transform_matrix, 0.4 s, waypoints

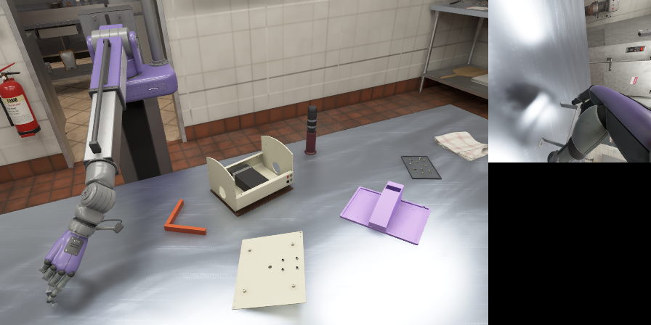R 835 -263 36, -15 -66 -73, 98 -21 -2, 61, tips 15 -7 122, 16 101 119, 7 37 87, -8 32 78, -18 32 70. Base. Camera 1535 34 711, -80 26 -53, 34 94 -6
matrix: 0.144 0.978 -0.153 0.835 0.721 -0.210 -0.661 -0.263 -0.678 -0.016 -0.735 0.036; gripper: 0.061; thumb: 0.015 -0.007 0.122; index: 0.016 0.101 0.119; middle: 0.007 0.037 0.087; ring: -0.008 0.032 0.078; little: -0.018 0.032 0.070
base: 0.000 0.000 0.000

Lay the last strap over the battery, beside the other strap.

matrix: 0.197 0.979 -0.049 0.835 0.953 -0.203 -0.223 -0.266 -0.228 -0.002 -0.974 0.037; gripper: 0.060; middle: 0.007 0.036 0.087; ring: -0.009 0.031 0.077
